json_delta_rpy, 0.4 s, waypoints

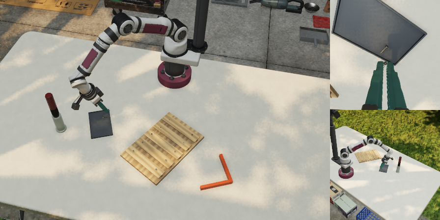R 321 -249 44, -23 27 -94, -62 -78 -7, 6. Camera 1215 227 1241, -62 -14 -77, -23 97 1

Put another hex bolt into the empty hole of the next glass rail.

{"arm": {"position": {"x": 7.1, "y": 54.8, "z": 17.0}, "rotation": {"roll": -0.6, "pitch": -18.8, "yaw": 17.8}, "grip": 0.01}}
